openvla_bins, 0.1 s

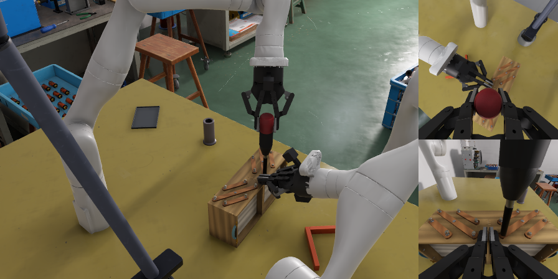R 156 108 1188, -75 0 66, 57 -51 64, 4. L 147 -43 1121, -2 99 12, -99 -3 12, 35. Camera 945, -4 -80 -60

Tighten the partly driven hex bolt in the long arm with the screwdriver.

128 128 128 128 128 128 21 128 127 128 128 128 128 61
